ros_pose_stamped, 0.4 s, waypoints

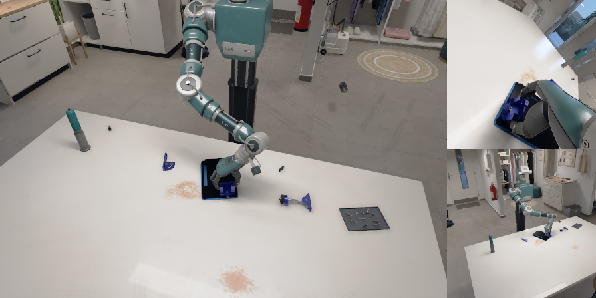R 513 94 46, -4 -1 -100, 38 -93 0, 49, tips 15 15 124, 23 79 125, 6 79 125, -10 43 56, -21 42 51. Base. Camera 1220 302 886, -71 -22 -66, -30 95 0
pose: {position: {x: 0.5127, y: 0.0941, z: 0.0464}, orientation: {x: 0.981, y: 0.193, z: -0.019, w: 0.002}}
gripper: {position: 0.0491}
thumb: {thumb_x: 0.0150, thumb_y: 0.0147, thumb_z: 0.1242}
index: {index_x: 0.0232, index_y: 0.0786, index_z: 0.1253}
middle: {middle_x: 0.0062, middle_y: 0.0789, middle_z: 0.1251}
ring: {ring_x: -0.0101, ring_y: 0.0434, ring_z: 0.0557}
little: {little_x: -0.0214, little_y: 0.0416, little_z: 0.0508}
base: {forward: 0.0000, left: 0.0000, turn_left: 0.000}

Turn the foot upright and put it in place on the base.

pose: {position: {x: 0.5127, y: 0.0942, z: 0.0468}, orientation: {x: 0.981, y: 0.192, z: -0.019, w: 0.002}}
gripper: {position: 0.0344}
thumb: {thumb_x: 0.0170, thumb_y: 0.0297, thumb_z: 0.1222}
index: {index_x: 0.0227, index_y: 0.0703, index_z: 0.1242}
middle: {middle_x: 0.0061, middle_y: 0.0714, middle_z: 0.1233}
ring: {ring_x: -0.0102, ring_y: 0.0429, ring_z: 0.0558}
little: {little_x: -0.0213, little_y: 0.0415, little_z: 0.0508}
